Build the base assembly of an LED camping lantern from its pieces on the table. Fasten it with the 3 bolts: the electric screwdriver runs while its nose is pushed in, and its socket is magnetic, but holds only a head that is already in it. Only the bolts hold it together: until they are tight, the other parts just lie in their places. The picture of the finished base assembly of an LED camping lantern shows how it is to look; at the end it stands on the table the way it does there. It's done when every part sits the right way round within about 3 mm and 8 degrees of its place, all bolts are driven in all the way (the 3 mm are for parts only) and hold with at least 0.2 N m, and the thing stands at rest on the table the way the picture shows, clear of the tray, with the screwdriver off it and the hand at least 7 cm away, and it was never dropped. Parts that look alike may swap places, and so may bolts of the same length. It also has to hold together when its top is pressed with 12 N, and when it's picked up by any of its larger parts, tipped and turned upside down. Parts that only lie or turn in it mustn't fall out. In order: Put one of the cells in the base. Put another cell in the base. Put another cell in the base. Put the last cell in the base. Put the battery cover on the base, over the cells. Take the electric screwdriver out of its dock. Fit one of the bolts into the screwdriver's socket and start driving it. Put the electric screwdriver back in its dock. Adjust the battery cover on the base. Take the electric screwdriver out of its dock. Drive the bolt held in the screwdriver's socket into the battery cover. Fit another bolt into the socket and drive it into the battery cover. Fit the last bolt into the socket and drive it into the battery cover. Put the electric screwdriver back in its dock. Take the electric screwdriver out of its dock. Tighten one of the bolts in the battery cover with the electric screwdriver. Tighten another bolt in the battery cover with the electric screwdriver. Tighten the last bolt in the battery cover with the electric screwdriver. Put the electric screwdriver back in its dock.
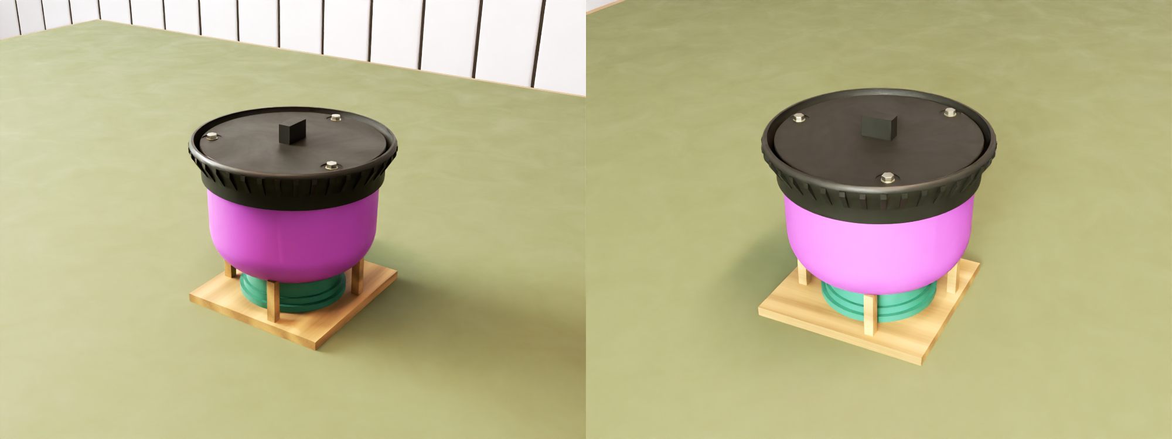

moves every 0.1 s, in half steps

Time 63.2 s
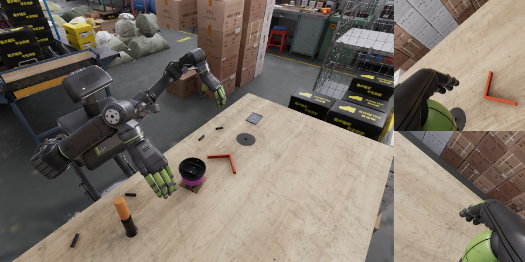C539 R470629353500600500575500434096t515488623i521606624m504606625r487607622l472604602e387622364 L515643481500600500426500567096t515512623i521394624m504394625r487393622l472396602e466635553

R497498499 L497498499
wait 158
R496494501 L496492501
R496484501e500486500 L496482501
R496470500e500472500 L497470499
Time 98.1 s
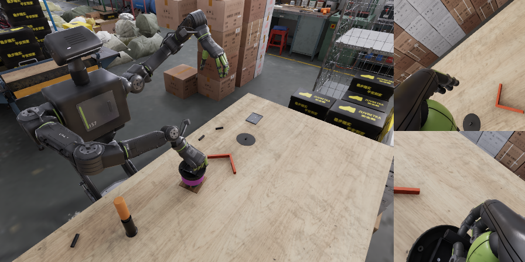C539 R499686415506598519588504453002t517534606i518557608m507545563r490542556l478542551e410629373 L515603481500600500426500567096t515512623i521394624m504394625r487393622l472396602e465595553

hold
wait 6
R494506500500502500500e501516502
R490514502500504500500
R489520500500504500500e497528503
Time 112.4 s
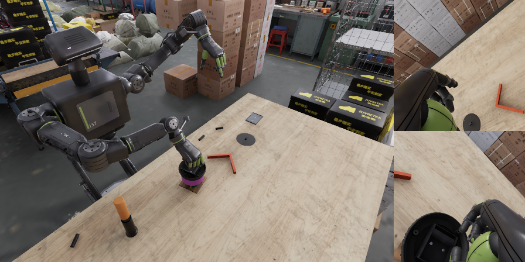C539 R493684414496600502586504449014t518527606i518567608m507544574r490540566l479539560e413630377 L515603481500600500426500567074t515512623i516395624m505451595r489453598l477445602e465595553

Lm501511471r501518457l502530454
Lm500501489l501506472
Lm500500497r501500494l500499489
Lr501500498l501500496
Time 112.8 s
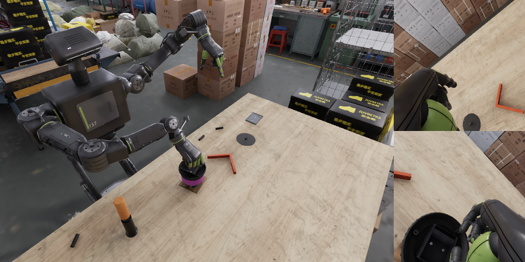C539 R493684414496600502586504449014t518527606i518567608m507544574r490540566l479539560e413630377 L515603481500600500426500567072t515512623i515395624m506456575r490460568l478462562e465595553

Ll500499497
Ll501499499
L498498507t500490501i500516501l500500499
L503500520t500488501i500517498
L509516535t500487501i500515495
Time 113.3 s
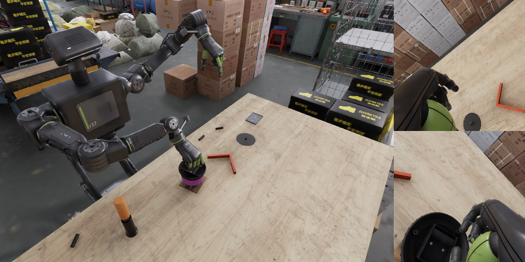C539 R493684414496600502586504449014t518527606i518567608m507544574r490540566l479539560e413630377 L516603483500600500426500567057t515504624i515409625m506456575r490460567l478461560e466597553

L512548544t500490497i501514483
L514576548t500489491i501511486
L511588545t500487483i501510490
L510592537t500491485i501509497e544670458
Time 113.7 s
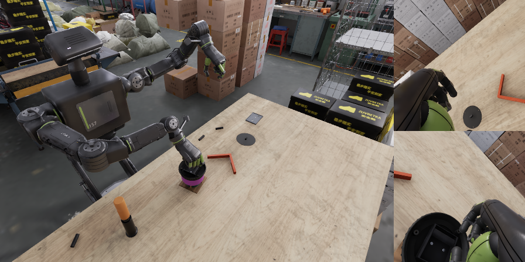C539 R493684414496600502586504449014t517527606i518567608m507544574r490540566l479539560e413630377 L519618493500600499426501567034t516489616i516424608m506456575r490460567l478461560e472623554

L513596534t501489490i501506499e518644461
L514596537t501490497i500505500e484608487
L513592540i500501500e464582507
L511590541t500499499i501505498m500500498r500500499l501499499e455566517
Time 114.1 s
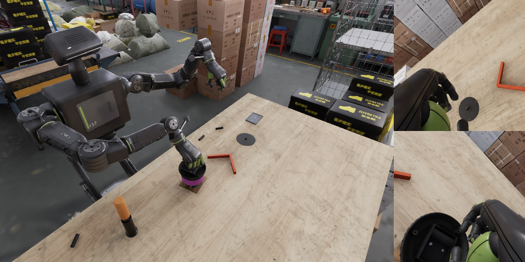C539 R493684414496600502586504449014t517527606i518567608m507544574r490540566l479539560e412630377 L523639501500600499426501567018t517477607i517431608m506456575r490460567l478461560e471649550

L510594539t500495498i502511496m500500497r500500497l501499498
L510596537t501488496i503517493m500500497l501500497e455572500
L511598536t501486495i502514494m500500497r500500497l501500497
L510598537t501502502i499492504m500500502r500500502l500500502
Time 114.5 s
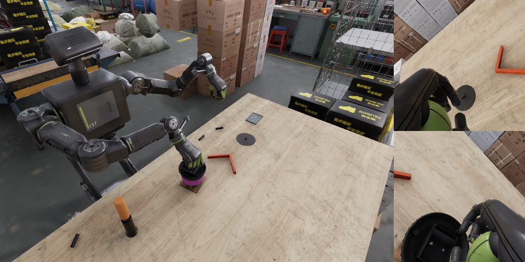C539 R493684414496600502586504449014t517527606i518567608m507544574r490540566l479539560e413630377 L526660509500600499426500567000t517467603i520446602m506456571r491460564l479461557e461664550

L509594535t500507503m500500502l500500502
L510594533i498488505
L510596533m500500502l500500501
L509596535
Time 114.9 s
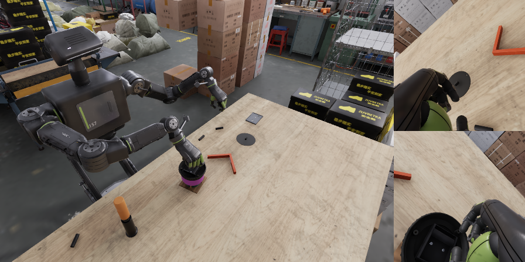C539 R493683414496600502586504449014t517527606i518567608m507544574r490540566l479539560e413630377 L529682517500600499426500567013t517473606i518433608m506456573r491460566l479461559e452674548

L511596534m500500501
L510590533
L511582536
L510568537
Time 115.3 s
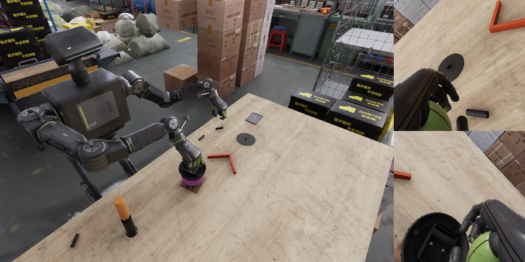C539 R493684414496600502586504449014t518527606i518567608m507544574r490540566l479539560e413630377 L532702525500600499425500567014t517473606i518433608m506456574r491460566l479461559e446680547

L506548532
L501528521
L499510509
hold
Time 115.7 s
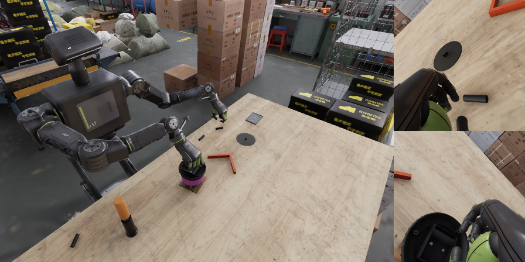C539 R493684414496600502586504449014t518527606i518567608m507544574r490540566l479539560e413630377 L533710530500600500425500567014t517473606i518433608m506456574r491460566l479461559e445681546

hold
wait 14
L498498501
L499500498500506500500
L501504491500518500500
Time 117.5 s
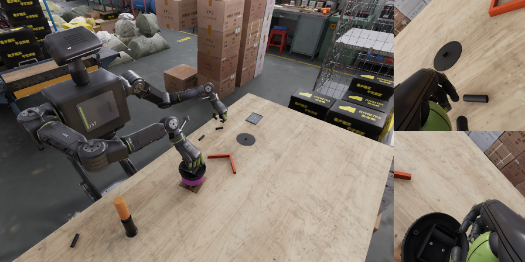C539 R493684414496600502586504449014t518527606i518567608m507544574r490540566l479539560e413630377 L533710530500600500426500568014t517473606i518433608m506456574r491460566l479461559e445681546

L501508487499530498500
L501510485499536498500
L501508485500536500500
L501510485500536500500
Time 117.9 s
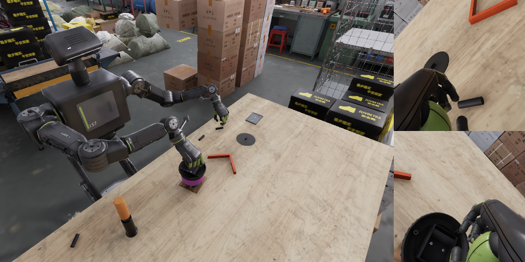C539 R493684414496600502586504449014t518527606i518567608m507544574r490540566l479539560e413630377 L534713526500600500445500584014t517473606i518433608m506456574r491460566l479461559e450678546

L501512485500536500500
L503514484500536500500
L503512486500532500500
L501512491500524500500
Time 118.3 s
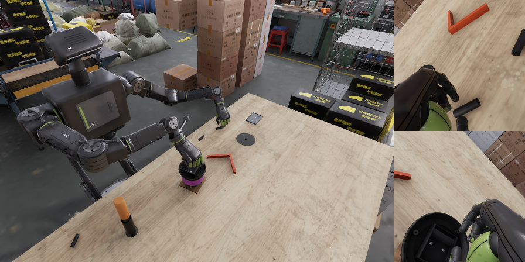C539 R493684414496600502586504449014t518527606i518567608m507544574r490540566l479539560e413630377 L535716523500600500469500595014t517473606i518433608m506456574r491460566l479461559e457674545

L498514494499514498500
L497516499499506498500
L497514499
L497506499
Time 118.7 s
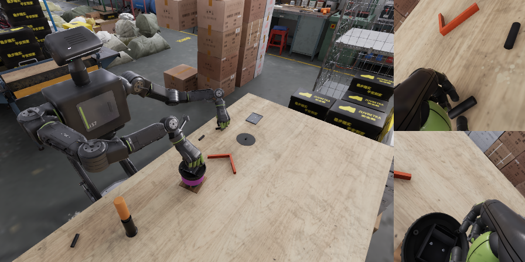C539 R493684414496600502586504449014t518527606i518567608m507544574r490540566l479539560e413630377 L535720523501600499475501597014t517473606i518433608m506456574r491460566l479461559e458674543

hold
hold
Lt500495500i500505500
hold
hold
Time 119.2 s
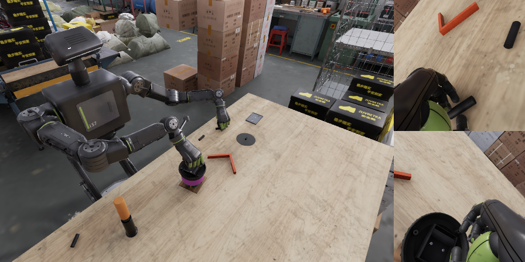C539 R493684414496600502586504449014t518527606i518567608m507544574r490540566l479539560e413630377 L535720523501600500475501597009t517470606i518436608m506456574r491460566l479461559e458674543

Li500505500
Lt500499500i500505500
Lt500502500i501505500
Lt500504500i501505500
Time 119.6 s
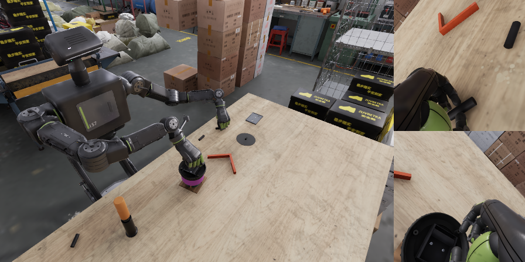C539 R493684414496600502586504449014t518527606i518567608m507544574r490540566l479539560e413630377 L535720523501600500475501597004t517469606i518442608m506456574r491460566l479461559e458674543

Li501505500
Li500505500
Lt500500501i500500499
Lt500497499i500501498m500500499r500500499
